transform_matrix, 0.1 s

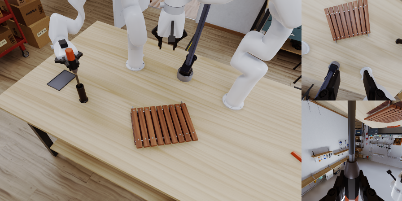R 456 -454 257, 54 84 2, -84 54 -1, 30. L 260 -72 386, -1 -1 -100, 40 -92 0, 52. Camera 958 134 887, -59 -21 -78, -42 90 8
right matrix: 0.014 -0.839 0.544 0.456 0.011 0.544 0.839 -0.454 -1.000 -0.006 0.017 0.257; gripper: 0.030
left matrix: 0.915 0.403 -0.006 0.260 0.403 -0.915 -0.007 -0.072 -0.009 0.004 -1.000 0.386; gripper: 0.052

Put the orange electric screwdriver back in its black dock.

right matrix: 0.016 -0.839 0.543 0.455 0.013 0.544 0.839 -0.454 -1.000 -0.006 0.019 0.233; gripper: 0.000
left matrix: 0.915 0.403 -0.007 0.261 0.403 -0.915 -0.007 -0.072 -0.009 0.004 -1.000 0.386
